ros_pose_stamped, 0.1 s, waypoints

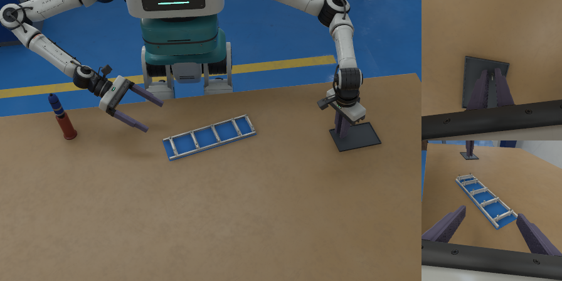R 391 -93 853, 33 84 -42, 93 -36 0, 109. L 440 542 788, -4 10 -99, -87 -50 -1, 14. Base. Camera 1350 150 1920, -62 -3 -78, 1 100 -5
right_pose: {position: {x: 0.3909, y: -0.0926, z: 0.8532}, orientation: {x: -0.696, y: -0.476, z: -0.443, w: 0.304}}
right_gripper: {position: 0.1093}
left_pose: {position: {x: 0.4401, y: 0.5425, z: 0.7881}, orientation: {x: -0.864, y: 0.501, z: 0.045, w: 0.034}}
left_gripper: {position: 0.0142}
base: {forward: 0.0000, left: 0.0000, turn_left: 0.000}

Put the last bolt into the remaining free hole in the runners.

left_pose: {position: {x: 0.4397, y: 0.5412, z: 0.7847}, orientation: {x: -0.845, y: 0.531, z: 0.050, w: 0.033}}
base: {forward: 0.0003, left: 0.0005, turn_left: 0.000}
